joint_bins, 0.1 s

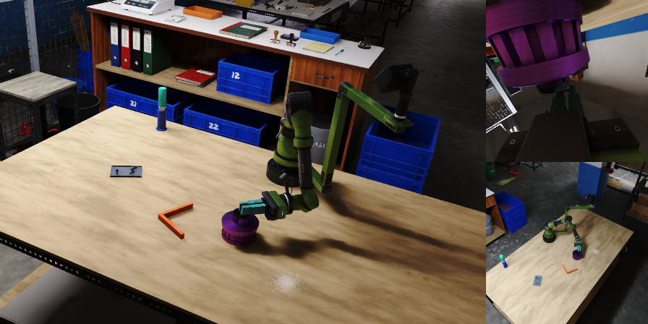R joints -59 49 16 118 -152 118 -57, 323 329 115, 100 -3 0, 3 100 1, 11. Camera 853 1462 948, -36 -80 -47, -93 36 10

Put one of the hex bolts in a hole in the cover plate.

128 130 128 127 128 128 129 20
